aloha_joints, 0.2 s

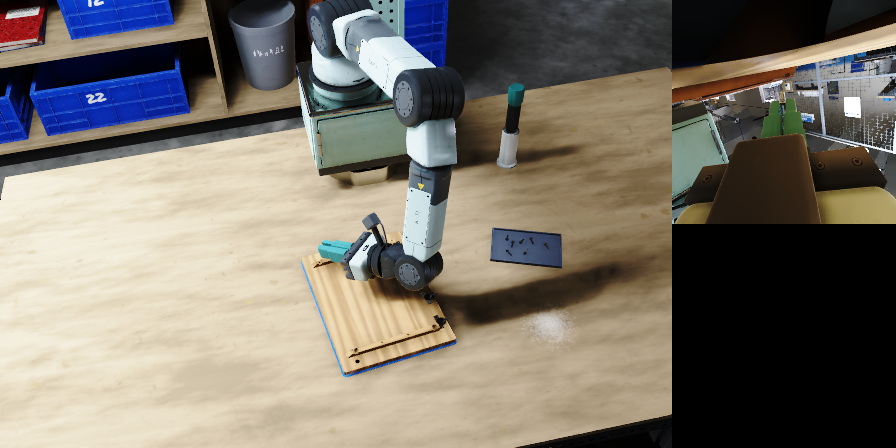R joints -15 77 -13 90 -29 78 -18, 334 -146 64, -65 -71 -28, 73 -68 0, 6. Camera 1352 -247 1173, -70 9 -71, 18 98 -6
[-0.259, 1.348, -0.232, 1.563, -0.512, 1.360, -0.322, 0.07]

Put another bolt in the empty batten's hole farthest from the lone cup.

[-0.246, 1.379, -0.241, 1.552, -0.527, 1.338, -0.321, 0.00]
